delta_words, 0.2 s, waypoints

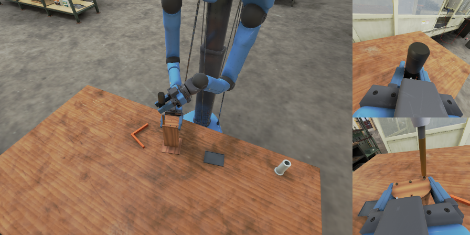R -36 771 598, -16 30 -94, -99 1 17, 86. L -83 612 590, -85 40 -35, -38 -1 92, 35. Base. Camera 1724, -1 76 65, 100 1 0

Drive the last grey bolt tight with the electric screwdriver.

R right 0 tipaway 0 close 10 L down 1 tipaway 0 close 35
